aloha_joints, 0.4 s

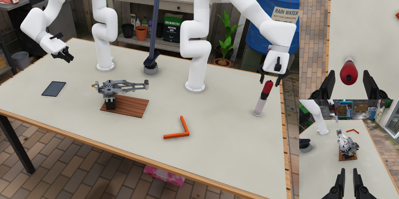R joints -10 -6 -19 130 46 91 -133, 418 -322 261, 0 85 -53, 100 0 0, 18. L joints -26 -26 -54 138 1 53 101, 169 713 214, 37 0 -93, -1 -100 0, 62. Camera 1286 499 881, -72 -28 -64, -37 93 0
[-0.458, -0.456, -0.943, 2.408, 0.012, 0.931, 1.763, 0.70, -0.171, -0.110, -0.335, 2.272, 0.805, 1.594, -2.320, 0.20]

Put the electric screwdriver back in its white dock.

[-0.512, -0.506, -0.892, 2.323, -0.017, 1.071, 1.787, 0.70, -0.171, -0.110, -0.335, 2.272, 0.805, 1.594, -2.319, 0.20]
